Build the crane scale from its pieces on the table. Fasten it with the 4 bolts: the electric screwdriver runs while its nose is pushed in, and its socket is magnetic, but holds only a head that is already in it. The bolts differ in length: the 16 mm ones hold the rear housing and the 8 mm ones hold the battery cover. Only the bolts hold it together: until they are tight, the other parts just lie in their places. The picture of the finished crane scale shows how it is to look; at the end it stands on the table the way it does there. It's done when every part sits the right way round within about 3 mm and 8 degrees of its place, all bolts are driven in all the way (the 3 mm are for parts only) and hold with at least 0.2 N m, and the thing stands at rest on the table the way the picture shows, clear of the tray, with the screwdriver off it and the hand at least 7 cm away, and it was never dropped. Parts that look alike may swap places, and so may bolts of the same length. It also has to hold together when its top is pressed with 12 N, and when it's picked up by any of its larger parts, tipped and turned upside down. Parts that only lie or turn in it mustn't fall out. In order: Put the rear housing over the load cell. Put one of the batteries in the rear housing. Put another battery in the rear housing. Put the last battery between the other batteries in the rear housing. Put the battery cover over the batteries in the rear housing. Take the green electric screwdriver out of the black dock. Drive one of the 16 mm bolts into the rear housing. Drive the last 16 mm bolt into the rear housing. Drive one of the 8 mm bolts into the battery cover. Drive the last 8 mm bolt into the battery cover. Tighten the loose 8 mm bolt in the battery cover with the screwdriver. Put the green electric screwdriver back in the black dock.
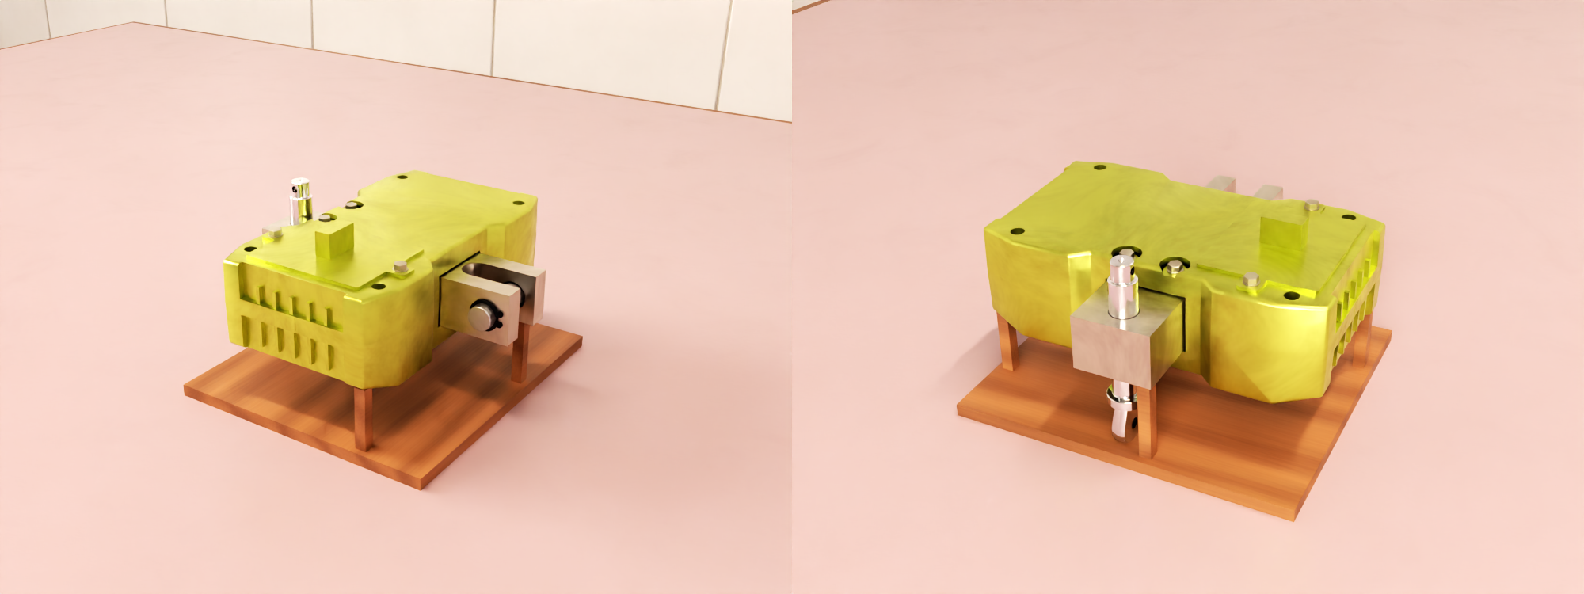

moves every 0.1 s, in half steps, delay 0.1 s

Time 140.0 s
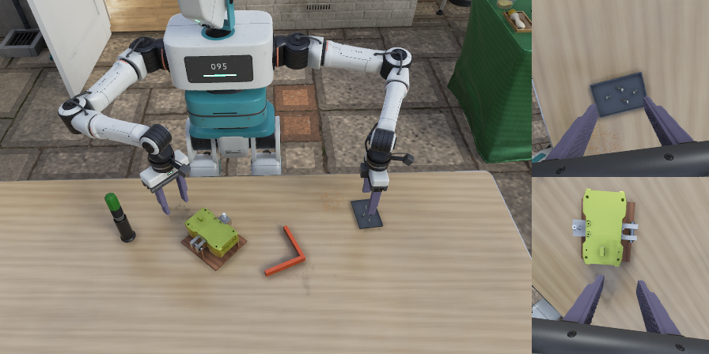C548 R426752451501600499428500430056e364697489 L577776470501600499508499400070e597695541

R411452499500512500500 L498512501500438500460
R414454500500512500500 L498512501500438500460
R416452499501512502500 L497510499500436500460
R416452499501512502500e463472535 L497514499500436500462
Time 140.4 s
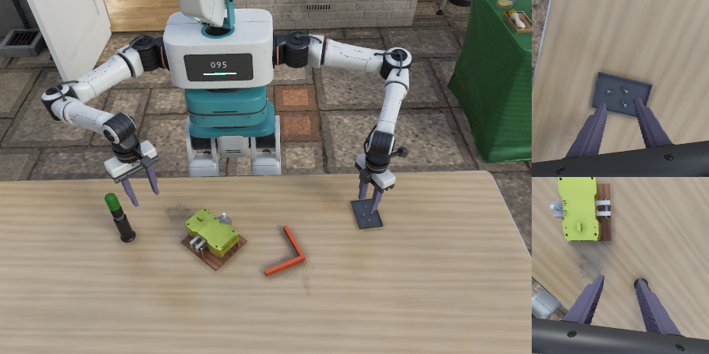C548 R406742450501600499422500437056e351692497 L577778470501600500554499416036e597695540

R413452498501512502500e462464539 L497520499500438500500e499502496
R416456501502512499500 L498528501500444500500
R427464502502512499500 L498534501498450501500
R450488501 L498536501500468500500
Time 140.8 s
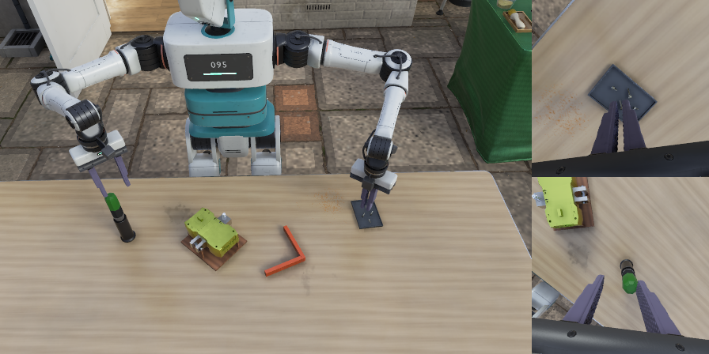C548 R388732451501600499417501445056e343686505 L576783470501600500585499448008e596696539

R477510501 L499528498500488500500
R492516501 L500518500
hold
hold
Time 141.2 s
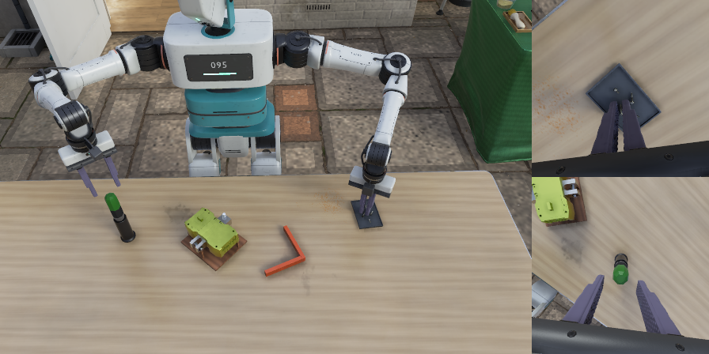C548 R383732451501600500416501446056e340686509 L576788470501600500590499457008e596698537

L500500500
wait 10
R500506500
R499518498498494501500
R499538498500490500500
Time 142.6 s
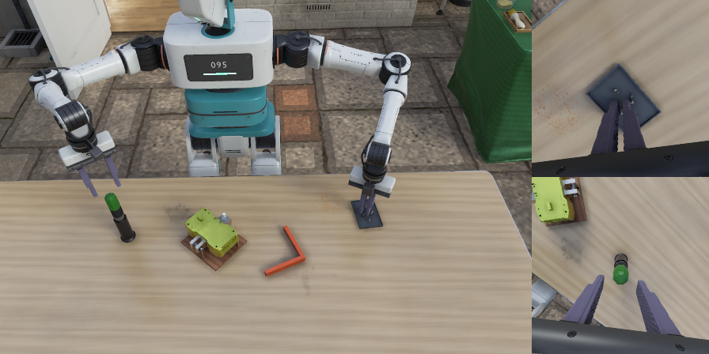C548 R383733451501600500416500446056e340686508 L576788470501600500590499457008e596698537

R499556498500488500500
R497568499
R499572498500496500500
R499572498
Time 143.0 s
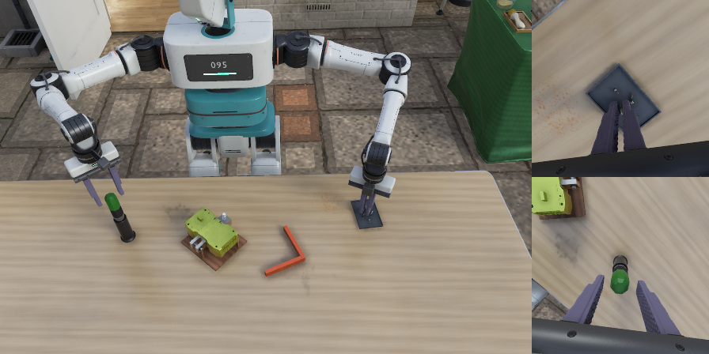C548 R382744450500600500420500440056e339691510 L576788470501600500590499457008e596698537

R498570501
R497558503
R501542502
R503524501
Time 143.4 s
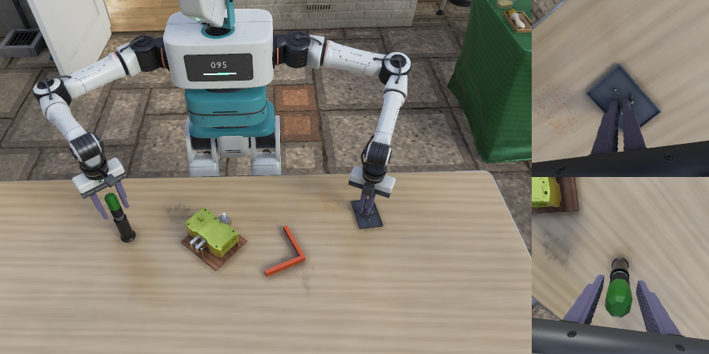C548 R382759450500600500420500440056e338696511 L575788470501600500590499457008e596698537

hold
hold
R500500500500500500460
R500500500500500500460
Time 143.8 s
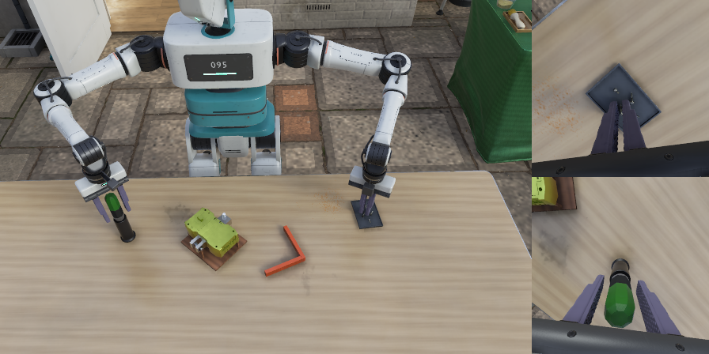C548 R382762451500600500420500440056e338697511 L576788470501600500590499457008e596698537

R500500500500500500460
R500500500500500500460
R500500500500500500468
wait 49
L500502500
L500506500
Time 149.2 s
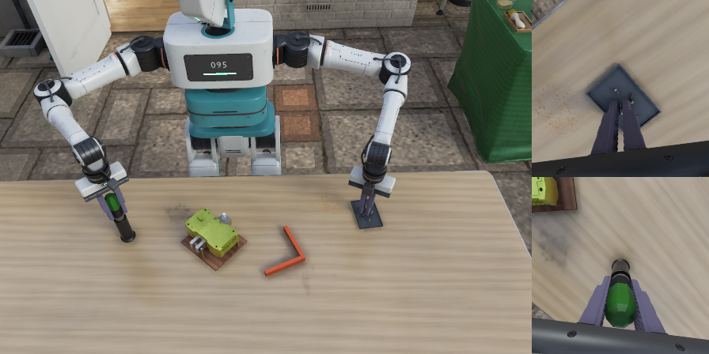C548 R382762451500600500420500440032e338697511 L576788470501600500590499457008e596698537

L500508500
L500508500
L500508500
L502508499
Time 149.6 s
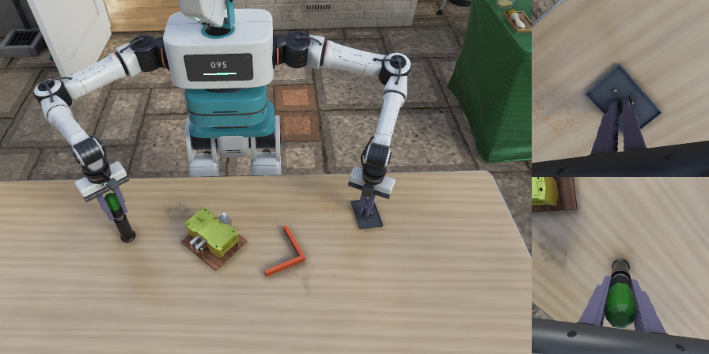C548 R382762451500600500420500440032e338697511 L575790470501600500590499457008e596698537

L502506499
L500504500
L500504500500500500497
hold
hold
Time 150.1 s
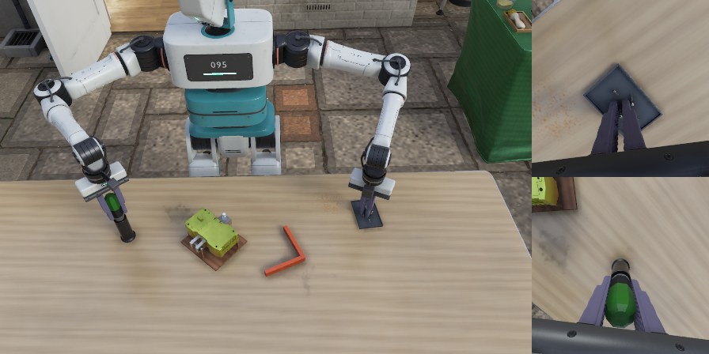C548 R382762451500600500420500440032e338697511 L576791470501600500590499457008e596698537

hold
L500504500500500500497
hold
hold
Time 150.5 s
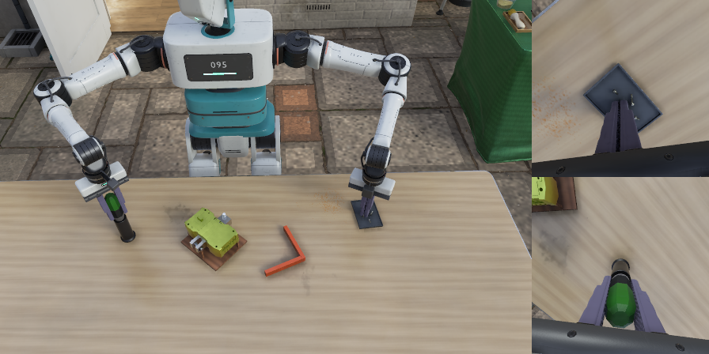C548 R382762451500600500420500440032e338697511 L576791469501600500590499457002e596698537

hold
hold
hold
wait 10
R500498500 L500502500
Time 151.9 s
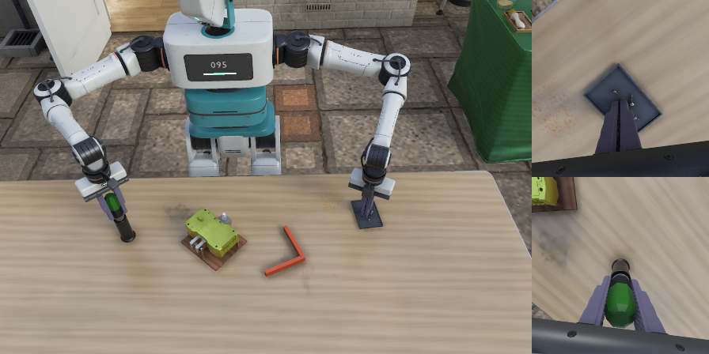C548 R382762451501600499420500440032e338697511 L576791469501600500590499457002e596698537

R500490500 L501494502
R498476501 L499480503
R499454498 L492458501499502504500
R501434497 L479442500499508509500
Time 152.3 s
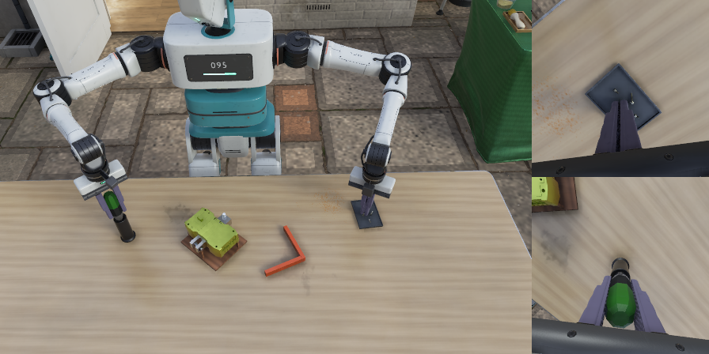C548 R382759451500600500420500440032e338696511 L575788470500600500590500457002e596698538

R503418497 L446448496497518522500
R504410499 L410464495497526537500
R518414503e510464486 L393476494493532544500
R533426506 L389482495489532545500
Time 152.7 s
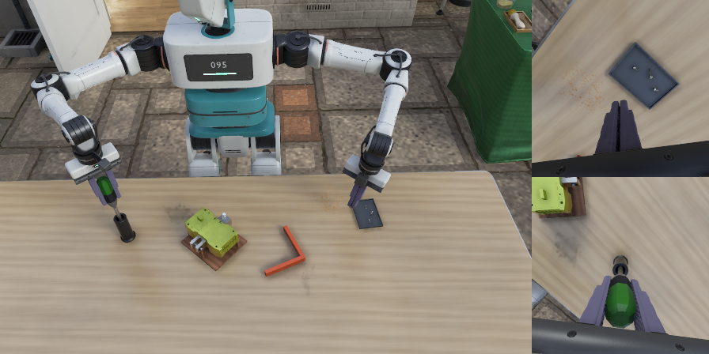C548 R383741450501600500420500440032e339691509 L561778469480598499581515443002e597696540

R560450510 L389488495485532547500
R585474515e531480467 L389492495484532547500
R595482516498500501500e537470465 L388488491481528546500
R594484518 L386482490479526547500
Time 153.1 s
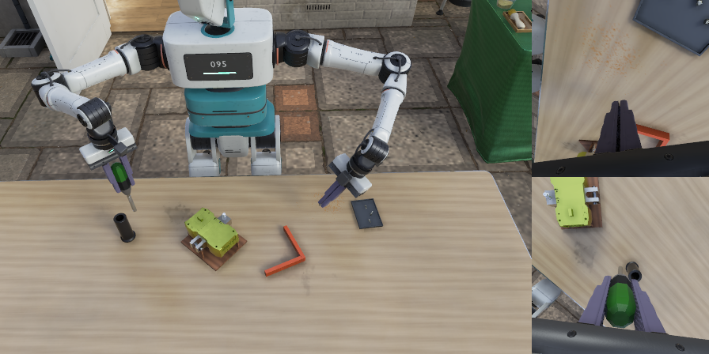C548 R398732453500600500420500440032e344685504 L537775468448585497556532423002e596698538

R593484516 L386478492477526545500
R593484515e551474463 L391480493472524545500
R592482513e555460468 L393482494470522545500e486532477
R594482512 L394480496471518547500
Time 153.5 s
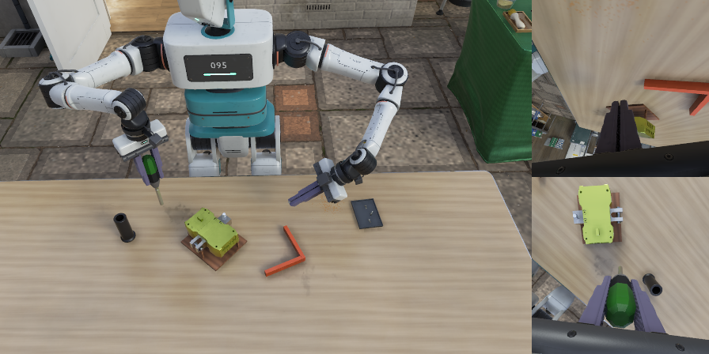C548 R419729457500600499420499440032e355680495 L512771466422562496528530409002e594704534

R596488511 L395478493468516546500
R598492513 L396476491468514544500
R601490514 L400476490469510541500
R601488514 L405480492470506537500
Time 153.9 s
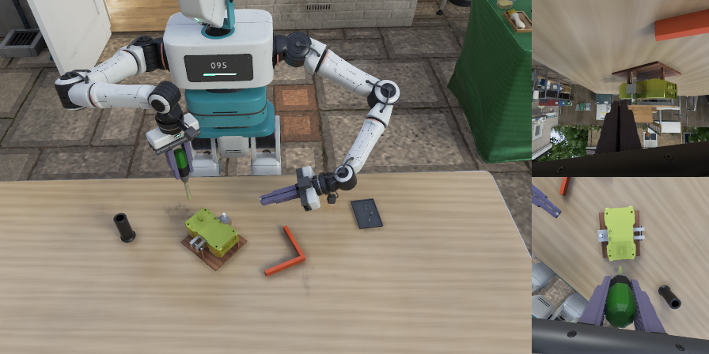C548 R440726459500600499420499440032e370675487 L489766464405531496509514401002e589715528

R597488515 L416484493477504526500
R593488516 L429488493488502514500
R580490514 L450492495495500506500
R564492509 L470494499
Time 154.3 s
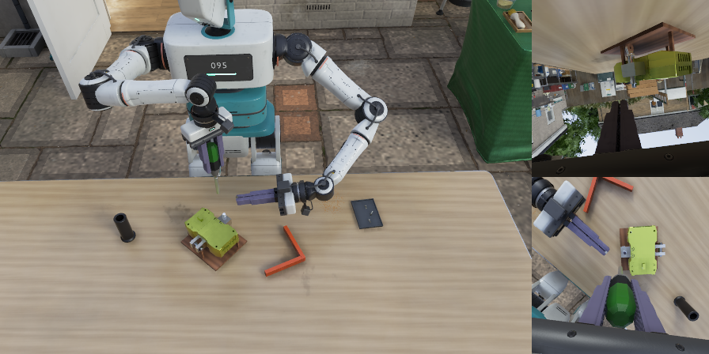C548 R461724463500600499420499440032e388672483 L471762463401513496505501400002e580728523

R537504505 L485496500
R515514501
R503512501
hold
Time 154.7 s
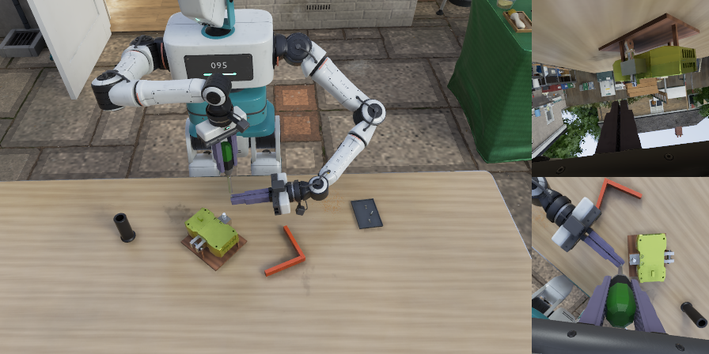C548 R468726464500600499420500440032e397671482 L469762463401513495505501400002e579729521

L500500500498500501500
hold
hold
hold
R500498500
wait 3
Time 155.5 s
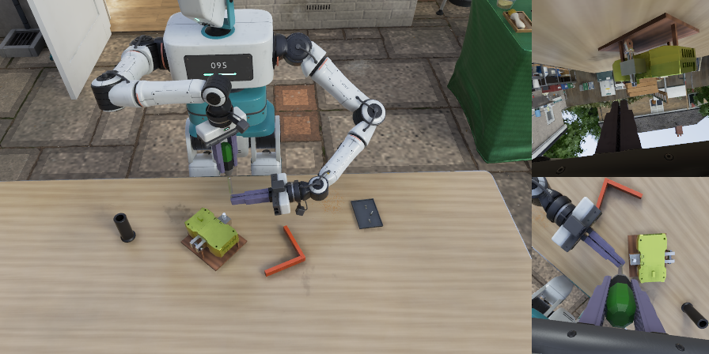C548 R468726464500600499420500440032e396672482 L468762462401513495505500400002e578729522

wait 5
R499500498
R498504494
R498506494
R499506496
R501504497
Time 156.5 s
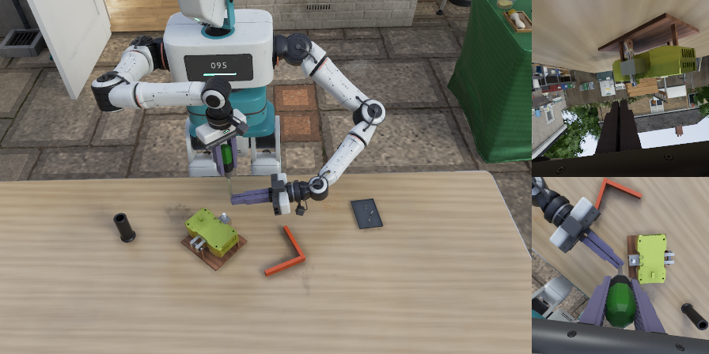C548 R468727463500600499420500440032e396672481 L468762462401513495505500400002e578729522

R500504500
R500506500
R500506500
R500504500
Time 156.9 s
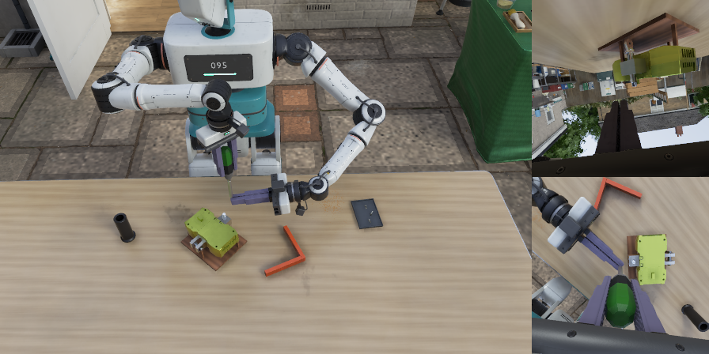C548 R468729463500600499420500440032e396673481 L468762462401513495505500400002e578729522

R501502502
R499502503
hold
hold
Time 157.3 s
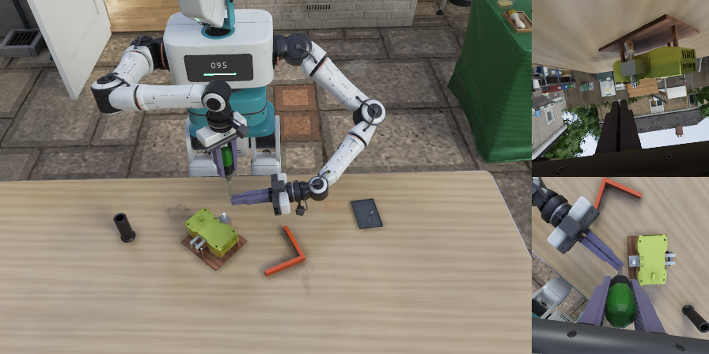C548 R468729463500600499420500440032e396674481 L469762463401514495505500400002e578729522

R500500500 L500496500501500502500
hold
hold
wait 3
R500502500500494500500
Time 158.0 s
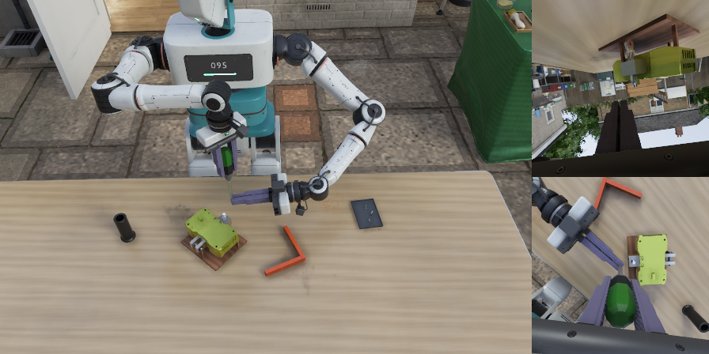C548 R468729463500600499420500440032e396674481 L469762463401513495505501400002e578729521

R500500500500474500500
R500498500500458500500
R500498500500450500500
R502500499500450500500
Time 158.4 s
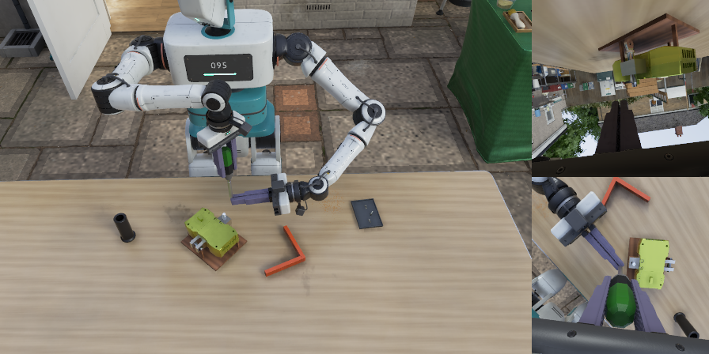C548 R468729463501600499432500427032e396674481 L468762463401513495505501400001e578729521

R499500498500450500500
R500500500500450500500
R500500500500450500500
R500500500498450501500
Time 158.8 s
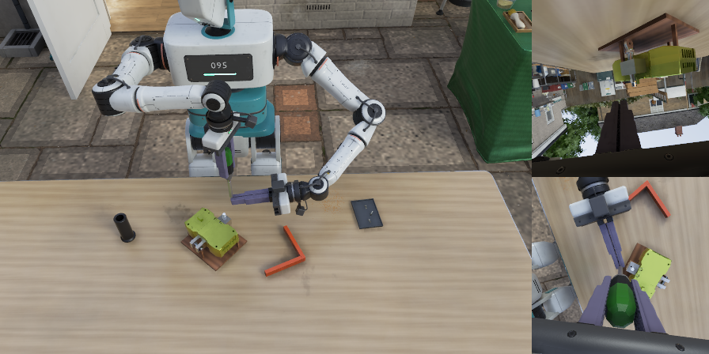C548 R468729463501600499465500406032e396675481 L469762462401513495505501400001e578729521

R500500500500450500500
R499500498500450500500
R499500498500450500500
R500500500498450501500
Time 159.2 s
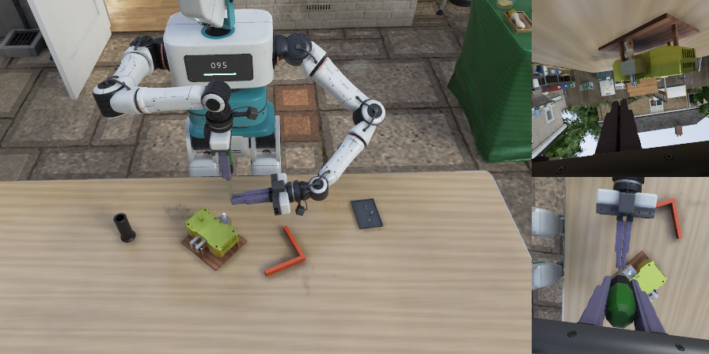C548 R468729462501600500503500400032e396676481 L468762462401513495505501400002e578729522

R500498500498450501500
R499496498500450500500
R499496498500450500500
R499498498498450501500
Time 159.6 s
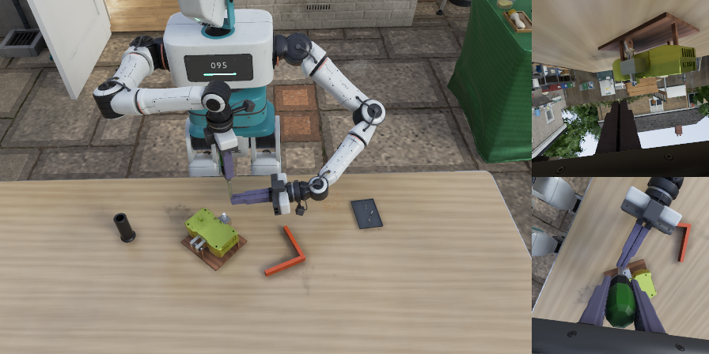C548 R468729462501600500541499409032e397677480 L468762462401513495505501400001e578729521

R502498499498450501500
R502498499498460501500
R501498497498488501500
R499498498497512499500
